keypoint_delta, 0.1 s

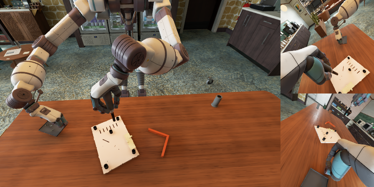R -496 662 430, 1 100 -2, 96 -2 -28, 0, tips 24 51 133, 27 68 135, 9 56 79. L -133 404 353, 9 100 -1, 95 -9 31, 19, tips 22 -38 152, 33 -80 154, 9 -75 155. Base. Camera 1487, -1 68 73, 100 2 0

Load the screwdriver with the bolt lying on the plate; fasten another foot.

R465504511498500500499500506t500504499i501495497m500500501 L500498500486502496515500505t504470489i497524491m500509497 B500500500
